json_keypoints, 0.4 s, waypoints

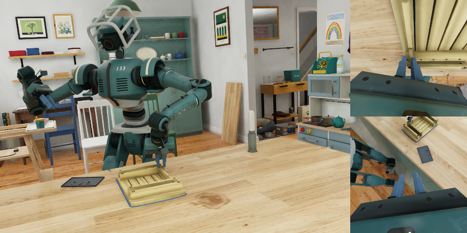R 375 -173 303, 0 64 -77, 97 17 15, 24. L 382 375 56, -36 -20 -91, 43 -90 3, 13. Base. Camera 1469 937 447, -90 -40 -16, -39 92 -8
{"right": {"points": [374.6, -249.9, 395.2, 353.7, -177.0, 299.7, 396.3, -169.4, 306.1]}, "left": {"points": [425.9, 399.9, 165.2, 389.5, 360.5, 56.6, 375.4, 390.3, 55.6]}, "base": [0.0, 0.0, 0.000]}

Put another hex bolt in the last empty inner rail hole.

{"left": {"points": [426.2, 399.3, 165.4, 391.1, 356.9, 56.8, 373.8, 394.0, 55.6]}, "base": [0.0, 0.0, -0.001]}
